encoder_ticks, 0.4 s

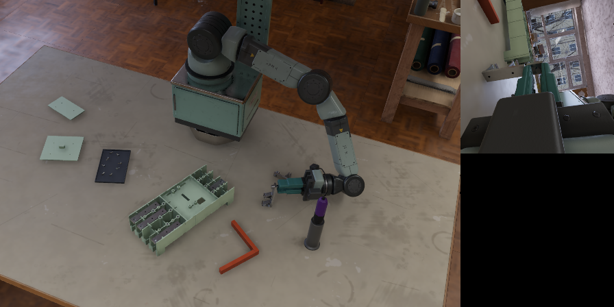R joints -89 96 -28 57 -26 105 53, 254 322 86, 49 -87 6, -3 5 100, 14. Camera 1345 531 1347, -66 -23 -72, -37 93 4
1033,3135,1724,2692,1751,3245,2651,14

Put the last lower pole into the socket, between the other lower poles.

1034,3131,1723,2703,1749,3237,2652,14
